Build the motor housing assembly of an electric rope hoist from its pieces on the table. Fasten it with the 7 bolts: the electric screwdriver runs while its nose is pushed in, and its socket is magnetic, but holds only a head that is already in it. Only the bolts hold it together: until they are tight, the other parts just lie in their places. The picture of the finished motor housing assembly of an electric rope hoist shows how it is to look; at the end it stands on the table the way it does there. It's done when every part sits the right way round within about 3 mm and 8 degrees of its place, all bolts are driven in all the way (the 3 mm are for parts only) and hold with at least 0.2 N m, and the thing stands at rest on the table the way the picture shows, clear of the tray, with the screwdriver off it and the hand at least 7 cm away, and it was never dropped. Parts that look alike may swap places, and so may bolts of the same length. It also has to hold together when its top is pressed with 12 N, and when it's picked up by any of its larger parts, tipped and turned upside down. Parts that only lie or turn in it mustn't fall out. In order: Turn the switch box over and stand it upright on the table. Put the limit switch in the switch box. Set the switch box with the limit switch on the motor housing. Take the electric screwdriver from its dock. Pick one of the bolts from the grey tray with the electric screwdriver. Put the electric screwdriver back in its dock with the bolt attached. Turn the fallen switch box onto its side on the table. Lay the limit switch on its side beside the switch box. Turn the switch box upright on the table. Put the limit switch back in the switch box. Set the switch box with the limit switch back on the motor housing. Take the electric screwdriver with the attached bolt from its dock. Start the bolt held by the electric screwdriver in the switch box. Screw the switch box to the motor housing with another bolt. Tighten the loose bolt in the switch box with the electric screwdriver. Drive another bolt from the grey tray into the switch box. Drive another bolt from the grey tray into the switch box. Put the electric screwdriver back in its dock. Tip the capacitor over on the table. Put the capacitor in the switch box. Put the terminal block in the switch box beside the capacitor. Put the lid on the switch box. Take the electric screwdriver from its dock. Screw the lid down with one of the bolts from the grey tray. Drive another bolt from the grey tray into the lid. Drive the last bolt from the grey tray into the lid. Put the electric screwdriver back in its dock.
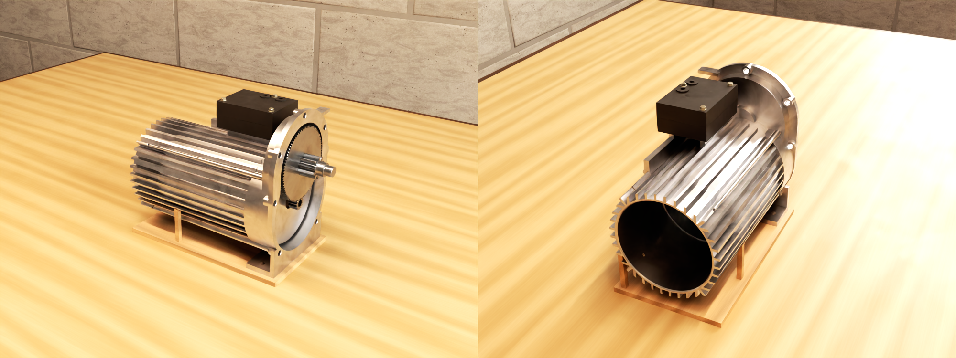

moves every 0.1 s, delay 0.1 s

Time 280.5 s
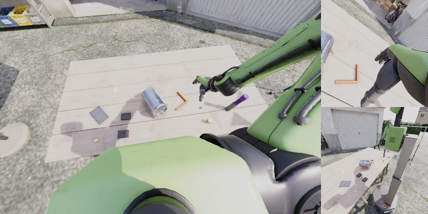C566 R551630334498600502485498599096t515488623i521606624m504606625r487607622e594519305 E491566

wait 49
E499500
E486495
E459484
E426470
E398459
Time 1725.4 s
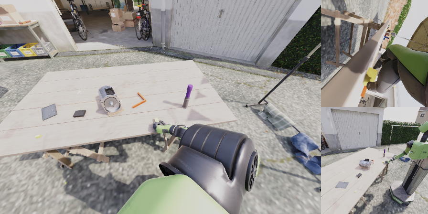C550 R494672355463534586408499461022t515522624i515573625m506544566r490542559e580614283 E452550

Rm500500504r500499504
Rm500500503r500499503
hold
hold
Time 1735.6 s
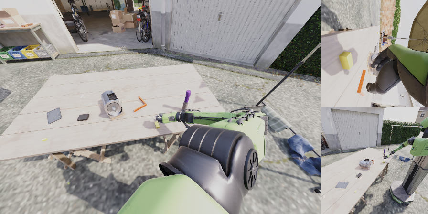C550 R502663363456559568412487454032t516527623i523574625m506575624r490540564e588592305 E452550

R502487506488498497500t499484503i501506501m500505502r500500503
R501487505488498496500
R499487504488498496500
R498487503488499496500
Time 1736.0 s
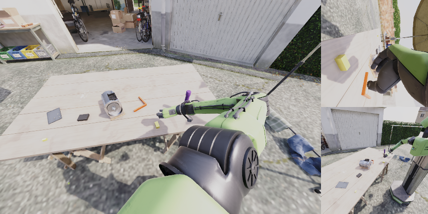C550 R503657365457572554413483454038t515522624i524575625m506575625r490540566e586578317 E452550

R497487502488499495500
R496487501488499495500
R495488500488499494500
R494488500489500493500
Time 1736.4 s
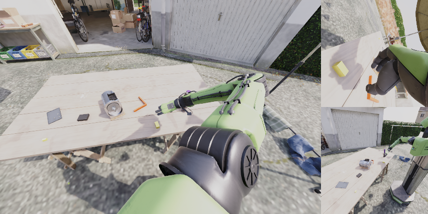C550 R502652365462584539412481456044t515517624i524576625m506576625r490540566e581565327 E452550

R493488499489500493500
R492488498488501493500
R491489497488501492500
R491489495489501491500
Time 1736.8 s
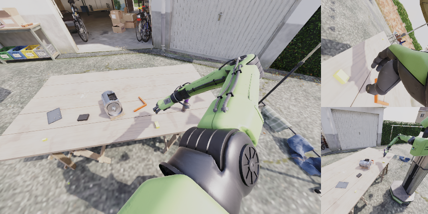C550 R499647364473593523410484460044t515517624i524576625m506576625r490540566e572553335 E452550

R490490494489501491500
R489491493489502490500
R489492493489502490500
R490493493491502490500
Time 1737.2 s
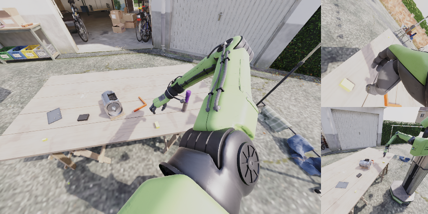C550 R495643360487599507407491464044t515517624i524576625m506576625r490540566e560542342 E452550

R492495494493502492500
R494496495495502495500
hold
hold
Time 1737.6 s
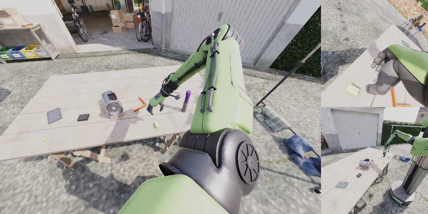C550 R493641358498600498405497467044t515517624i524576625m506576625r490540566e550536345 E452550

hold
hold
hold
R499504500
R500512500e498511500
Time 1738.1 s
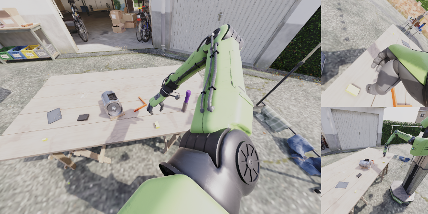C550 R493641358498600498405497467044t515517624i524576625m506576625r490540566e549536345 E452550

R500520500e498519500
R499525500e498524500
R499527500e498527500
R499525500e499527500
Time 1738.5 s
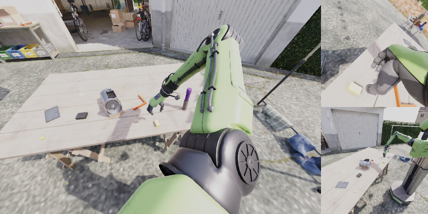C550 R493642357498600498405498468044t515517624i524576625m506576625r490540566e549536345 E452550

R498521501499499500500e499524500
R498515501e498517500
hold
hold
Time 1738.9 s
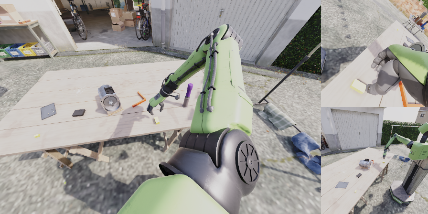C550 R492641358498600498406498467044t515517624i524576625m506576625r490540566e549535345 E452550

hold
hold
hold
hold
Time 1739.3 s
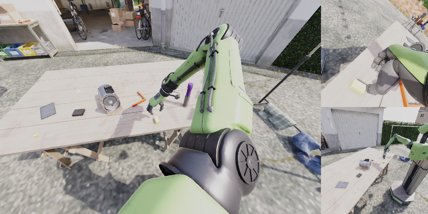C550 R492641358498600498406498467044t515517624i524576625m506576625r490540566e549535345 E452550

R500503500
R500510500e501510500
R500518500e501519500
R500524500e500525500
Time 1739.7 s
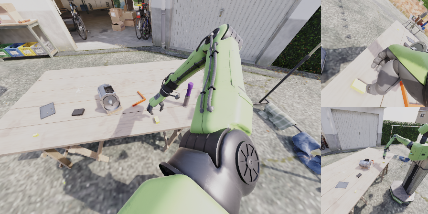C550 R493641358498600498406498467044t515517624i524576625m506576625r490540566e549535345 E452550

R499527500e500527500
R499526500e500527500
R498523500e500525500
R498516501e500519500
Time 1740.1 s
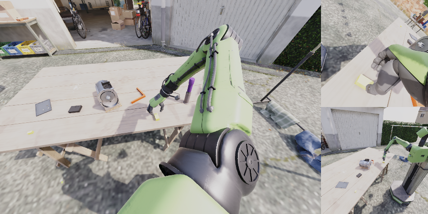C550 R493642357499600498406498467044t515517624i524576625m506576625r490540566e549536345 E452550

R498507501
hold
hold
hold
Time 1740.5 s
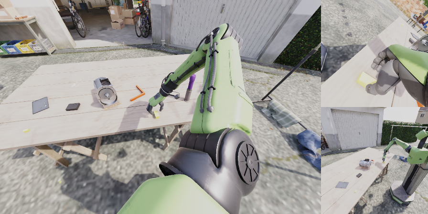C550 R492641358498600498406498467044t515517624i524576625m506576625r490540566e549535345 E452550

hold
hold
hold
hold
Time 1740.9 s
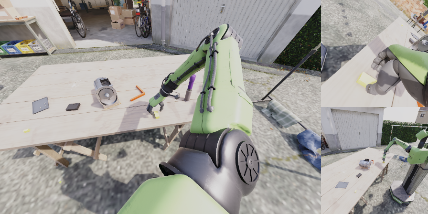C550 R492641358498600498406498467044t515517624i524576625m506576625r490540566e549535345 E452550

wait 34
R500501500
R500505500
R500509500
R500508500
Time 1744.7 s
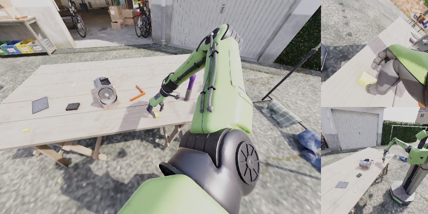C550 R493641358498600498406498467044t515517624i524576625m506576625r490540566e549535345 E452550

hold
hold
hold
hold
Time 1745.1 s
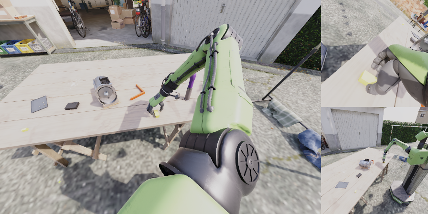C550 R493641358498600498406498467044t515517624i524576625m506576625r490540566e549535345 E452550

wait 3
R500501500
R500502500
R499505499502501498500
R499509499505502496500
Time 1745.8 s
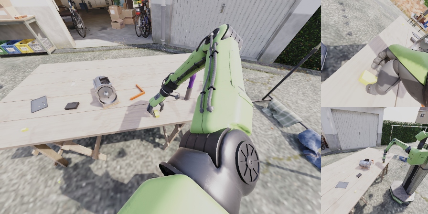C550 R493641358499600498406498467044t515517624i524576625m506576625r490540566e549535345 E452550

R499510499506501496500
R499508499505501496500
R499505499
R500501500501500499500
